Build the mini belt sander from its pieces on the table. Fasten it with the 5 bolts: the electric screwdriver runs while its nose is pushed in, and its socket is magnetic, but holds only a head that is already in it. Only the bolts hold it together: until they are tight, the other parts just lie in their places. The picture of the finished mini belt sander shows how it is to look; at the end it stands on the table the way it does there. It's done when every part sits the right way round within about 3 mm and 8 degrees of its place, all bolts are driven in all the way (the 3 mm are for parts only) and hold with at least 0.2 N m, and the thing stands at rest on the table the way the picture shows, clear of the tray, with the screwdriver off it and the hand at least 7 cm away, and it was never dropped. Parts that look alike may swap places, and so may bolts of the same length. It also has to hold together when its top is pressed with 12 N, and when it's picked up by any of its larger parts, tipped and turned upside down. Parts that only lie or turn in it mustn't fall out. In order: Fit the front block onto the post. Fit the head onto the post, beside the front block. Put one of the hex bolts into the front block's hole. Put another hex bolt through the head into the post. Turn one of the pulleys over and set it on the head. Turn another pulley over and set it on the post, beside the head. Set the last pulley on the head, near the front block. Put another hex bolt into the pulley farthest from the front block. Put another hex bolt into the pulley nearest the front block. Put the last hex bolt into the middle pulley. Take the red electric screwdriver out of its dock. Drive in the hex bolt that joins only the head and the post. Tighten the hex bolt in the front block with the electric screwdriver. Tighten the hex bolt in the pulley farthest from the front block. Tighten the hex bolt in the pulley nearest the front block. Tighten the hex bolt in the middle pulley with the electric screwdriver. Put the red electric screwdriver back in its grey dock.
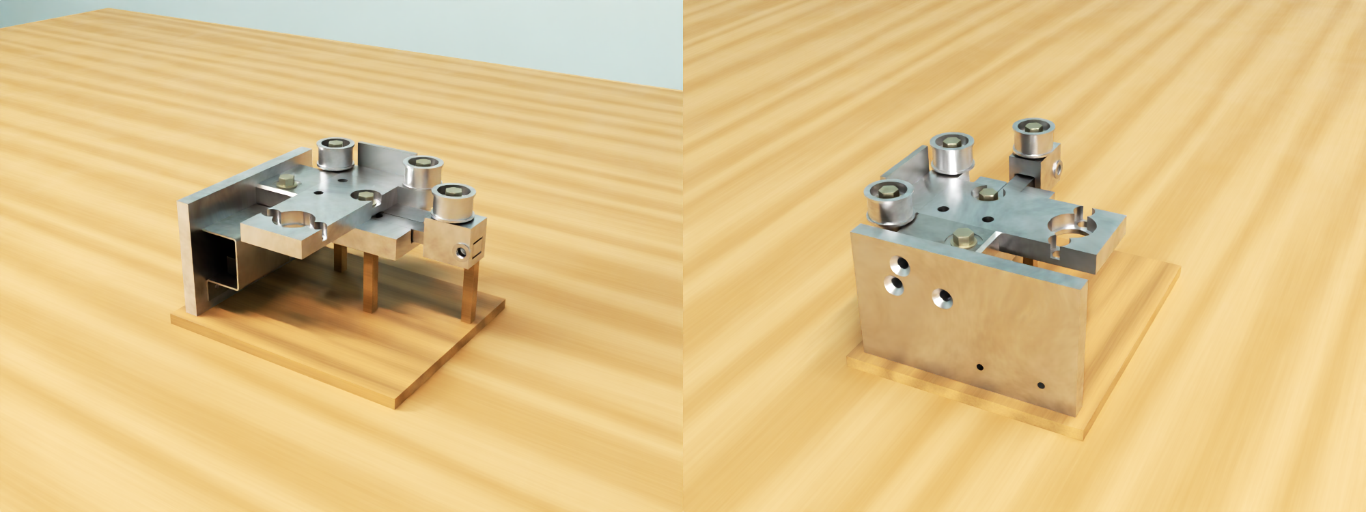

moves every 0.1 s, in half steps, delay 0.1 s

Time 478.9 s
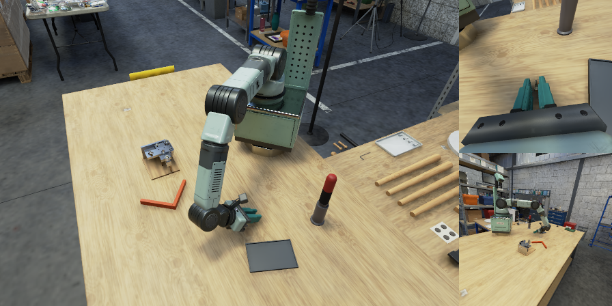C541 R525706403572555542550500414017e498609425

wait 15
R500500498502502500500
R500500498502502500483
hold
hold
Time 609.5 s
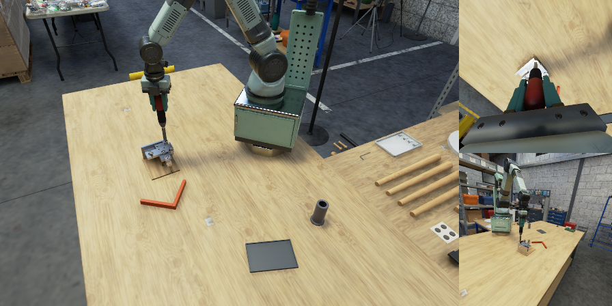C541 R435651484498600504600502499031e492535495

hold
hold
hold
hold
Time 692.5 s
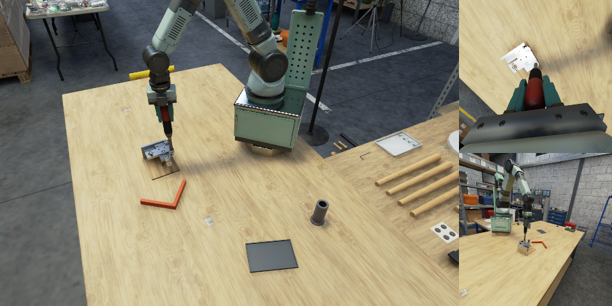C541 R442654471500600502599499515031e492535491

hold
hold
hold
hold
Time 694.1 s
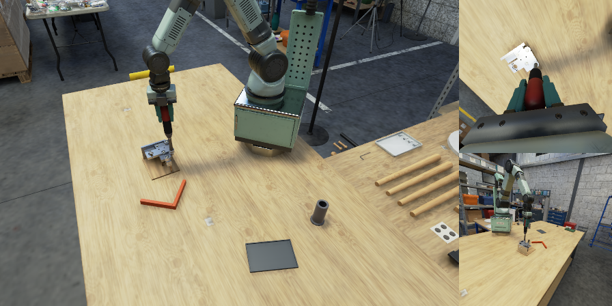C541 R442654471500600502599499515031e492535491

hold
hold
hold
hold
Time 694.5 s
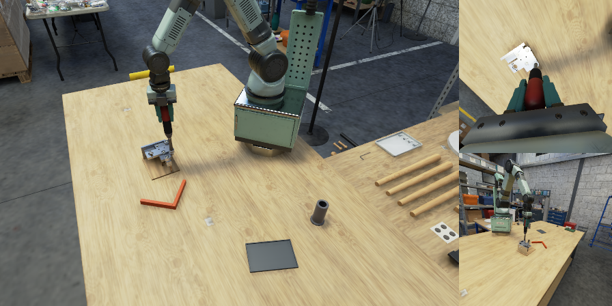C541 R442654471500600502599499515031e492535491

hold
hold
hold
hold
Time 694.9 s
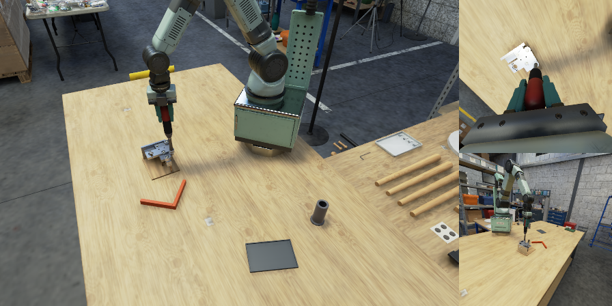C541 R442654471500600502599499515031e492535491

hold
hold
hold
hold
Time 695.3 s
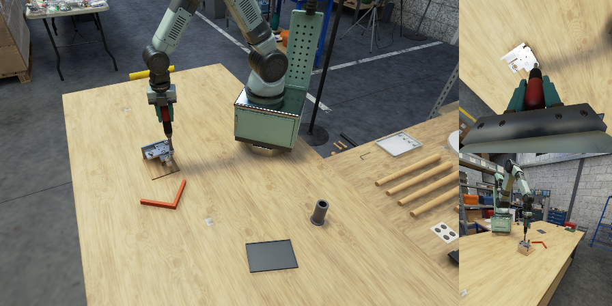C541 R442654471500600502599499515031e492535491

hold
hold
hold
hold
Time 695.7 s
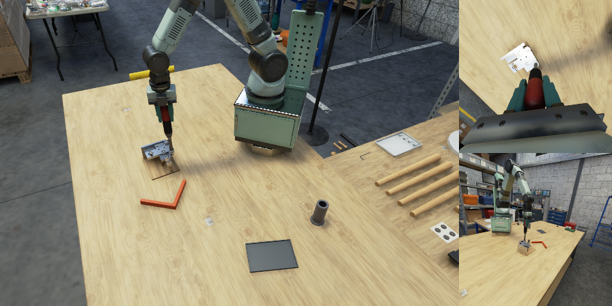C541 R442654471500600502599499515031e492535491

hold
hold
hold
hold
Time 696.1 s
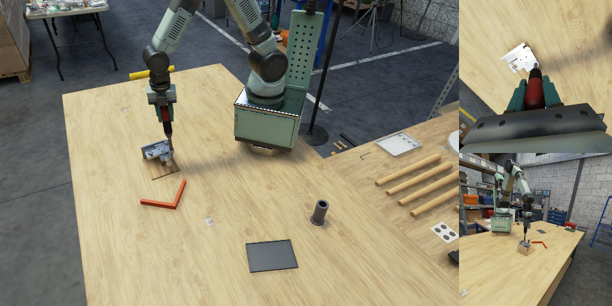C541 R442654471500600502599499515031e492535491

hold
hold
hold
hold
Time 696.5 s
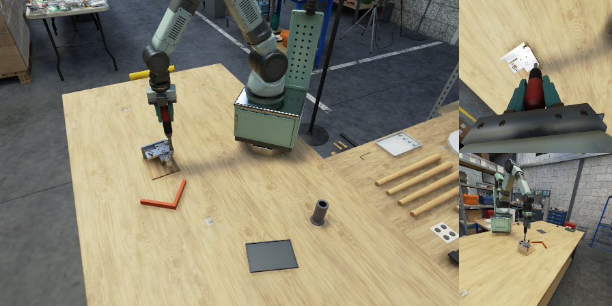C541 R442654471500600502599499515031e492535491

hold
hold
hold
hold
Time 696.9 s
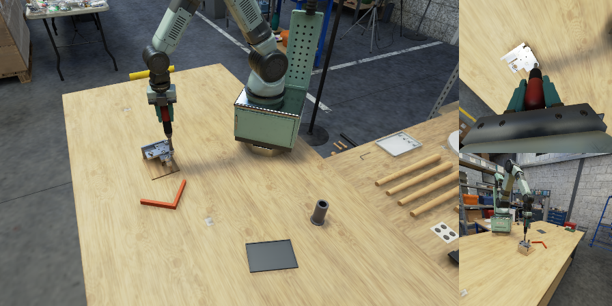C541 R442654471500600502599499515031e492535491

hold
hold
hold
hold
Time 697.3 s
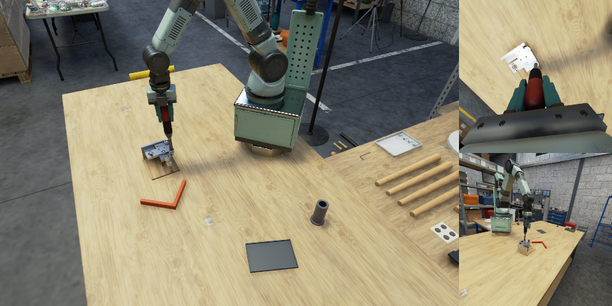C541 R442654471500600502599499515031e492535491

hold
hold
hold
hold
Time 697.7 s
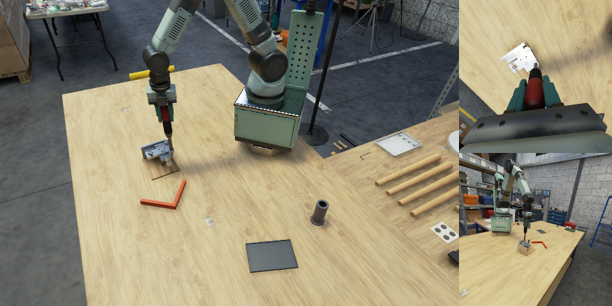C541 R442654471500600502599499515031e492535491

hold
hold
hold
hold
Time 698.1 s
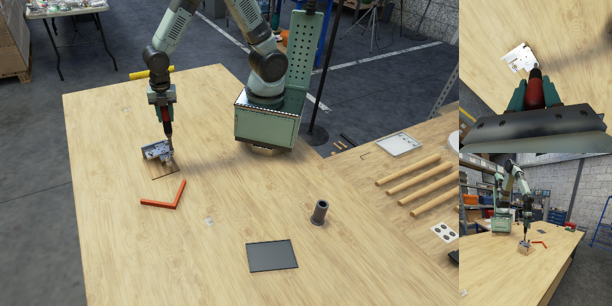C541 R442654471500600502599499515031e492535491

hold
hold
hold
hold
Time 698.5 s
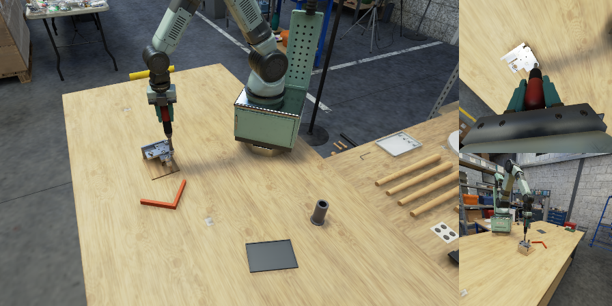C541 R442654471500600502599499515031e492535491

hold
R500510500500496502500
R502484502500494502500
R502446502
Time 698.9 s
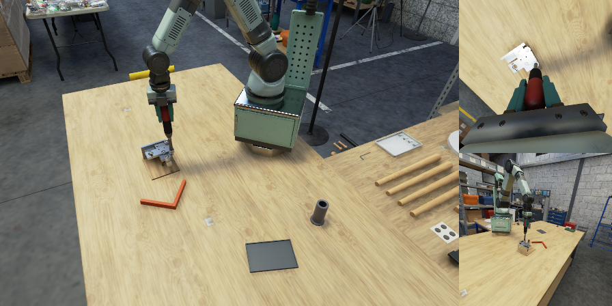C541 R442654470500600502599500517031e493535492

R498438490
R490456465500502500500
R490492453500504500500
R491512451500504500500
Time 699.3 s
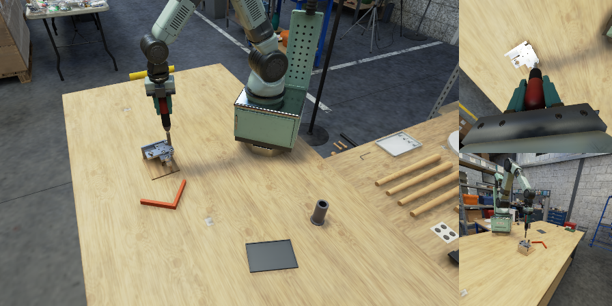C541 R441645466500600502599500517031e497533491

R496520464
R498520478498502500500
R499514492
hold
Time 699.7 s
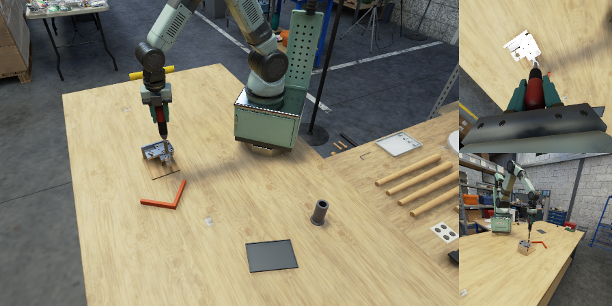C541 R440649460499600502599500515031e493535488

hold
hold
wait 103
R500500500500502500500
R500502500502514500500
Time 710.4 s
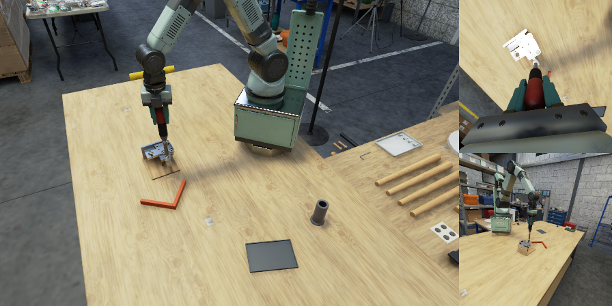C541 R440649460499600502599501514031e493535488

R500506498502528500500
R500508498500536500500
R500510500500536500500
R502508500500524500500
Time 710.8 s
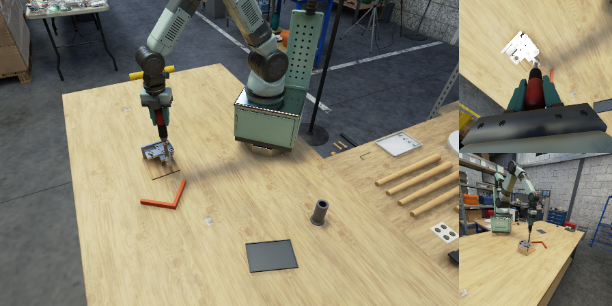C541 R440651460500600502600500491031e493536486

R500506500
R500506500
R500506500
hold
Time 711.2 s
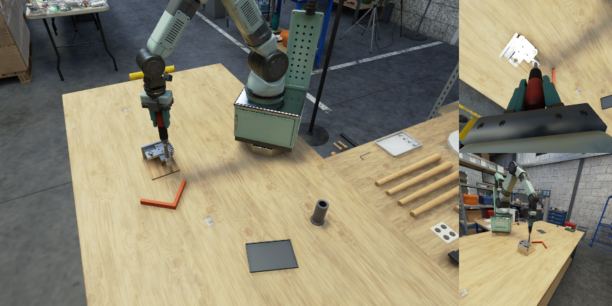C541 R441653460500600502599500487031e492537485

hold
hold
hold
hold
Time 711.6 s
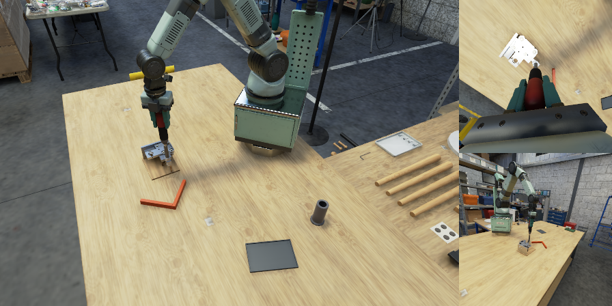C541 R441653460500600502599500488031e492537485

hold
hold
hold
hold
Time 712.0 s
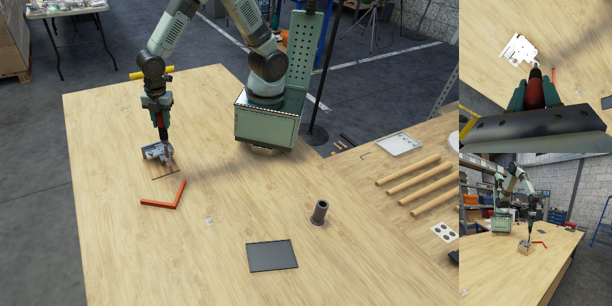C541 R440653460500600502599500488031e492537485

R500500500
R500506500
R500512500
R500514500
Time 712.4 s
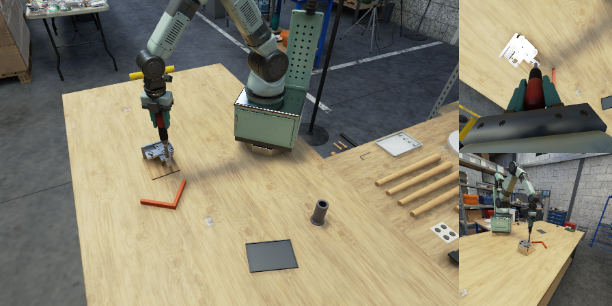C541 R440654460500600502599500488031e491537485

hold
hold
hold
R500508502
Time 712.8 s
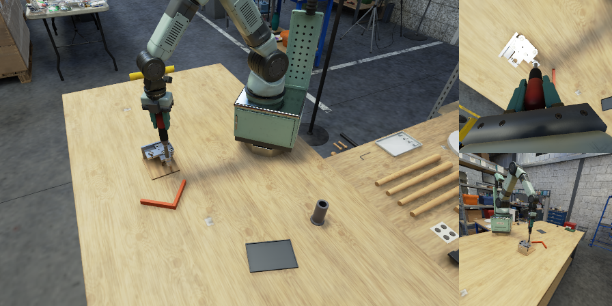C541 R440654460500600502599500488031e491538484

R500510502500502500500
hold
R500512500
hold
